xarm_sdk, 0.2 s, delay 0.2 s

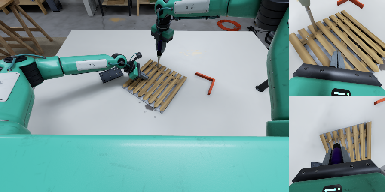R 705 -86 174, 0 -1 -100, -65 -76 1, 29. L 604 -6 38, 7 -70 -71, -100 -9 0, 2. Base. Camera 124 1 600, 52 0 -86, 1 -100 0
right.set_servo_cartesian([704.8, -86.0, 173.9, 179.5, -0.3, -40.3])
right.set_gripper_position(226)
left.set_servo_cartesian([604.3, -6.2, 37.7, -179.8, -45.0, -85.1])
left.set_gripper_position(13)
base.move(0.0, 0.0, 0.0)

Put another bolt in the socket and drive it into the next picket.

right.set_servo_cartesian([704.8, -86.9, 166.2, 179.6, -0.2, -40.2])
right.set_gripper_position(0)
left.set_servo_cartesian([604.8, -5.8, 33.4, -179.8, -45.0, -85.0])
left.set_gripper_position(3)
